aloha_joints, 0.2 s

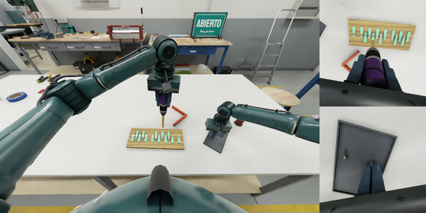R joints 71 52 -95 89 78 -69 49, 471 -298 15, 0 0 -100, 16 99 0, 2. L joints 83 8 -68 84 80 -109 63, 462 -15 267, 2 -1 -100, 17 98 0, 32. Torso joints 389. Base. Head 0 42. Camera 113 0 564, 74 0 -67, 0 -100 0
[1.455, 0.138, -1.191, 1.468, 1.403, -1.910, 1.100, 0.29, 1.232, 0.907, -1.665, 1.551, 1.359, -1.211, 0.855, 0.02, 0.389, 0.000, 0.000, 0.000, 0.003, 0.733]

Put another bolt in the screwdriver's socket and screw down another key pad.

[1.456, 0.138, -1.189, 1.468, 1.404, -1.911, 1.101, 0.00, 1.232, 0.908, -1.666, 1.551, 1.358, -1.211, 0.856, 0.00, 0.389, 0.000, 0.000, 0.000, 0.003, 0.733]
